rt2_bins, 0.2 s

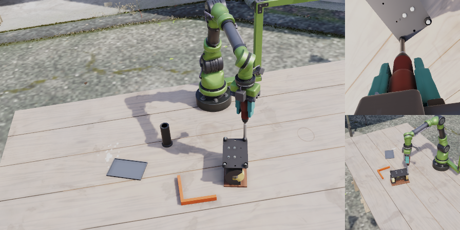R 399 48 248, 1 0 -100, -64 -77 -1, 35. Camera 1516 -245 1210, -77 2 -64, 11 99 -11

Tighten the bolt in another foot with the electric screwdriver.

0 128 129 128 128 128 128 255
